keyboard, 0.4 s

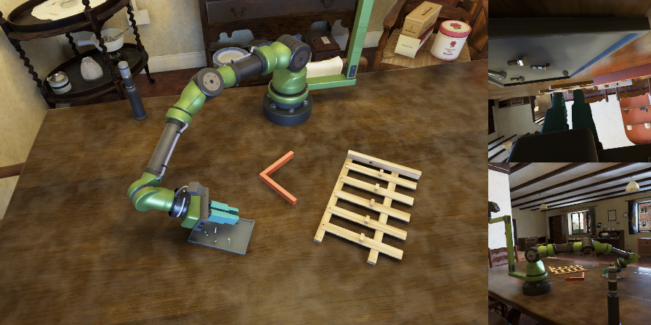R -57 705 454, 86 50 5, -6 0 100, 11. Camera 1508, -3 74 67, 100 4 0

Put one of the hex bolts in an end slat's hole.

> f14 w2
